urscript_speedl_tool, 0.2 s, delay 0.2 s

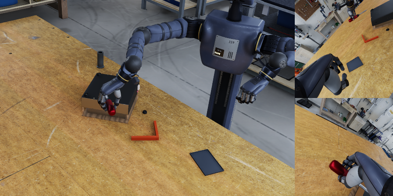R -103 947 1351, 1 100 -5, -95 0 -30, 23, tips 16 27 124, 21 66 125, 4 64 125, -13 64 122, -28 63 109. L 479 874 1329, 0 100 0, 90 0 43, 2, tips 18 -34 106, 18 -60 108, 7 -43 75, -10 -40 66, -21 -39 59. Base. Camera 1152, 4 55 84, 100 -6 0

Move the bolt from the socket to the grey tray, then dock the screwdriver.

speedl(in_tool([0.000, 0.000, 0.000, 0.00, 0.00, 0.00]), a=5) # right
rq_move(233) # right
set_thumb([0.000, 0.000, 0.000]) # right
set_index([0.000, 0.000, 0.000]) # right
set_middle([0.000, 0.000, 0.000]) # right
set_ring([0.000, 0.000, 0.000]) # right
set_little([0.000, 0.000, 0.000]) # right
speedl(in_tool([0.000, 0.000, 0.000, 0.00, 0.00, 0.00]), a=5) # left
rq_move(249) # left
set_thumb([0.000, 0.000, 0.000]) # left
set_index([0.000, 0.000, 0.000]) # left
set_middle([0.000, 0.000, 0.000]) # left
set_ring([0.000, 0.000, 0.000]) # left
set_little([0.000, 0.000, 0.000]) # left
set_base([0.000, 0.000, 0.00])
